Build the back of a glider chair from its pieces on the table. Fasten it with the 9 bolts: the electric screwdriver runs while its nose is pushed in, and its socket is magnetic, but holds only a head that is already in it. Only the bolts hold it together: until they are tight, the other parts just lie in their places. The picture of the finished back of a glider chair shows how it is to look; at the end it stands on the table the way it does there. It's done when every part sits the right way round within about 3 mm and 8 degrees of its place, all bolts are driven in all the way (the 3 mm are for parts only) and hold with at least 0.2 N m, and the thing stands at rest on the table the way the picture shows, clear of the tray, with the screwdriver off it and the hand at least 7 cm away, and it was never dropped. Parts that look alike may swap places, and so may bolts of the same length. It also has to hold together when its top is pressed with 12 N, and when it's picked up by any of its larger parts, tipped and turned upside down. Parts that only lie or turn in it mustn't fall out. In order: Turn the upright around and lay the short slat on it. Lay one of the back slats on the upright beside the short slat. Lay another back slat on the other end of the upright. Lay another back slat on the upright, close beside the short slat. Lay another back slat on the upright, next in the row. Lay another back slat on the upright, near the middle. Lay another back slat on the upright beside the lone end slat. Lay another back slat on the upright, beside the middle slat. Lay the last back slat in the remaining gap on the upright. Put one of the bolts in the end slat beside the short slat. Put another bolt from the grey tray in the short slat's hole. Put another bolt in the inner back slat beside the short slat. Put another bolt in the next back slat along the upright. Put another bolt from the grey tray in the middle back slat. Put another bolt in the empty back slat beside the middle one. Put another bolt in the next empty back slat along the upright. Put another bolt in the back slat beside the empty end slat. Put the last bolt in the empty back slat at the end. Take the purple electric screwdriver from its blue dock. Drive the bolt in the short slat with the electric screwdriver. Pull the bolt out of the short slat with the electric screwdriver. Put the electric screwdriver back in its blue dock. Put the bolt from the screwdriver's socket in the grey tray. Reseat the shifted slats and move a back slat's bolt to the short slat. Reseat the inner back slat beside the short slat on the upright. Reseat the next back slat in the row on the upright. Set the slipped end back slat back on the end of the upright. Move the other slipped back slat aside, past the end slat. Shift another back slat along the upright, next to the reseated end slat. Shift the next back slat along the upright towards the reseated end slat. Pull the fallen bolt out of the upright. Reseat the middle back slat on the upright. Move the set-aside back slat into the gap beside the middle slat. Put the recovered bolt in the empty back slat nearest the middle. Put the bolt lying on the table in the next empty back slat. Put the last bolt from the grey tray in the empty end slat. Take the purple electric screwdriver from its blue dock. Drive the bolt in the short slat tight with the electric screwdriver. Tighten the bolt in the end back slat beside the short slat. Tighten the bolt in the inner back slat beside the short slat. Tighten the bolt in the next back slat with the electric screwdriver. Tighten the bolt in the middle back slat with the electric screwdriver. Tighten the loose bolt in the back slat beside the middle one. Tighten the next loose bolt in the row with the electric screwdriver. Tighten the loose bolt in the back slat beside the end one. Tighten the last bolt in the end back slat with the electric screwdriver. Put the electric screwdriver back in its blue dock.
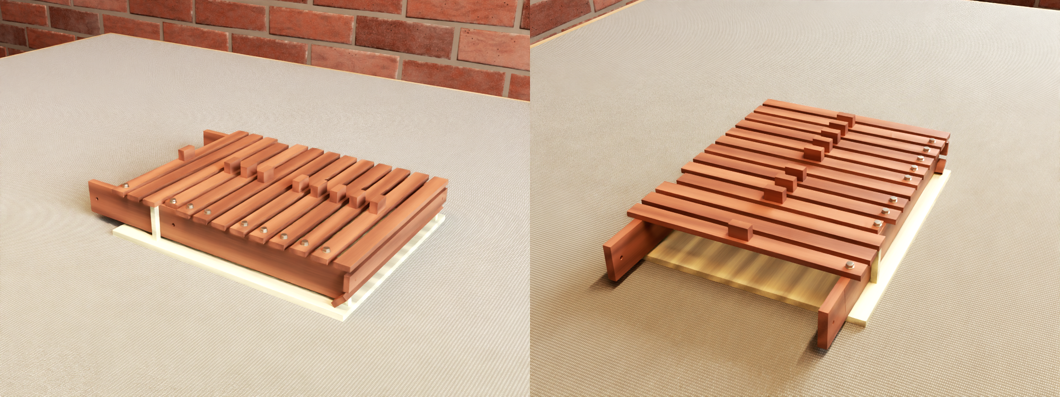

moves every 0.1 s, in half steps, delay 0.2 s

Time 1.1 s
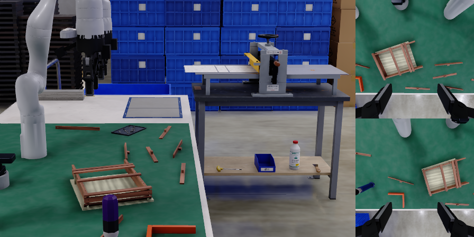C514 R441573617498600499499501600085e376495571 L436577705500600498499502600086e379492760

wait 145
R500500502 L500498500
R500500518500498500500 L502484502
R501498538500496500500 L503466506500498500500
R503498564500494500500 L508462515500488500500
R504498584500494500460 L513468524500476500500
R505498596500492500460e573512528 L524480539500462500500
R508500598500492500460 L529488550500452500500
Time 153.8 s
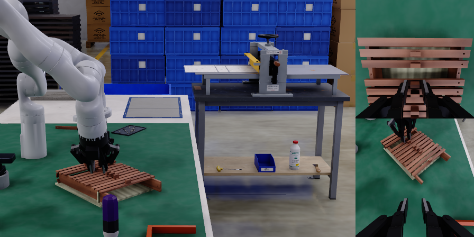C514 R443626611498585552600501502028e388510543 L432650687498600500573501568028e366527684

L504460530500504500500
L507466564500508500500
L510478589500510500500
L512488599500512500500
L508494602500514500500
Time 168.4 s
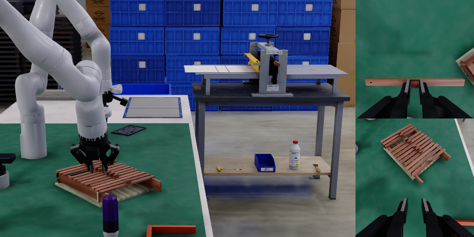C514 R443626611498585552600501502028e388510543 L428638759501600502504502400017e384494753

L512502397498536500500
L508502398498538500500
L504504398500538500500
L500506397500536500500
L490508396498536500500
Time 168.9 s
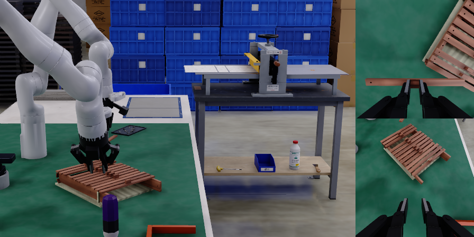C514 R443626611498585552600501502028e388510543 L432639731501600502470502405017e387496744

L486508397498538500500
L486506401498536498500
L490508411500532500500
L492510426500526500500
L492514445498520500500
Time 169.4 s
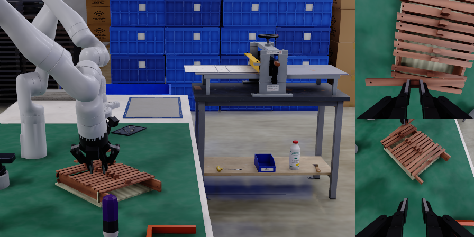C514 R443626611498585552600501502028e388510543 L429640704501600501439502421017e390500733

L495514466498512500500
L498512484498506500500
L499510496
L498506500
hold
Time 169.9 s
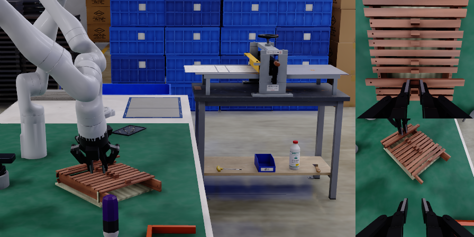C514 R443626611498585552600501502028e388510543 L428644691501600501427502431017e392503725

hold
hold
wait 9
L500502500502500500500
L498512500e498506484
L496522501
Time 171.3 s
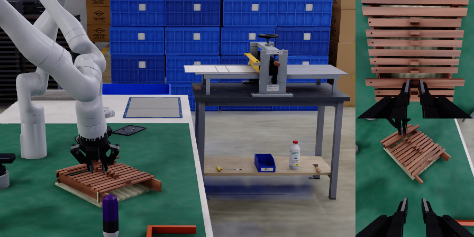C514 R443626611498585552600501502028e388510543 L428644691501600500427501431017e393503725

L496524503
L500518500
L502510500
L500506500
hold
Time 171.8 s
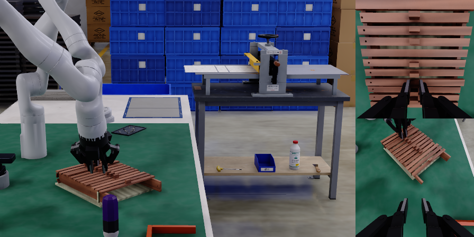C514 R443626611498585552600501502028e388510543 L427649691501600501427502432017e394505722

L500504502
hold
hold
L500502502
L502502502
